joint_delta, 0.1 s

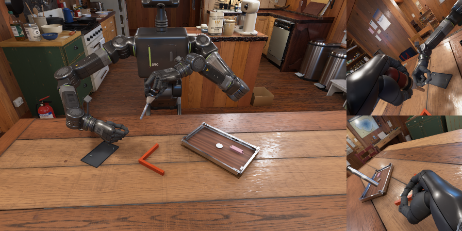R joints 59 56 -70 84 147 -51 -15, 478 -158 124, -44 80 -41, 88 48 0, 0, tips 18 40 106, 19 51 107, 7 45 63, -10 43 56, -22 42 51. L joints 61 29 -46 120 67 -58 5, 431 -47 274, 20 -47 -86, -32 80 -51, 28, tips 14 -24 124, 23 -67 126, 6 -67 125, -10 -43 56, -22 -42 51. Torso joints 251. Base. Camera 1194 1 658, -84 5 -54, 5 100 0

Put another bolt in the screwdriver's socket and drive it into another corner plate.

R496492506489510487495500t502515490i503486490m500499501r500500500l501500500 L505441475484390495577485t503470489i497518494m500513495r500500500l500500500 B500500500
